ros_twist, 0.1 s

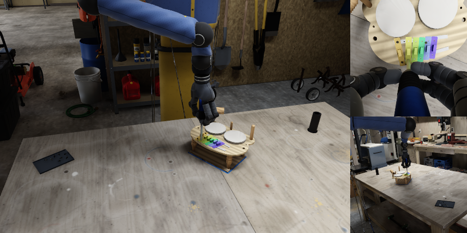R 728 93 189, 0 6 -100, 82 57 3, 14, tips 0 -21 158, 15 12 159, -15 19 160. Base. Camera 1749 16 793, -87 -3 -50, -4 100 0

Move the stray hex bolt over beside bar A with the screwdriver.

twist: {linear: {x: 0.000, y: 0.000, z: 0.000}, angular: {x: 0.00, y: 0.00, z: 0.00}}
gripper: {position: 0.000}
thumb: {thumb_x: 0.000, thumb_y: 0.000, thumb_z: 0.000}
index: {index_x: 0.000, index_y: 0.000, index_z: 0.000}
middle: {middle_x: 0.000, middle_y: 0.000, middle_z: 0.000}
cmd_vel: {linear: {x: 0.000, y: 0.000}, angular: {z: 0.00}}
